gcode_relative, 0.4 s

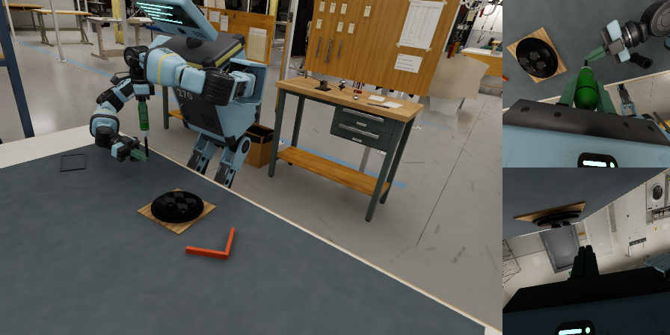R 440 75 871, -24 95 -21, -97 -24 0, 1. L 442 82 1053, -1 1 -100, -52 -86 0, 33. Base. Camera 1126 1044 1466, -74 -49 -47, -59 80 10

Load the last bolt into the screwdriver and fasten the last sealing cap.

T1 G91 G1 X0.3 Y0.2 Z-0.1 A-0.1 B0.1 C0.0 S16.8
T2 G91 G1 X0.0 Y0.0 Z0.0 A0.0 B0.0 C0.0 S0.0
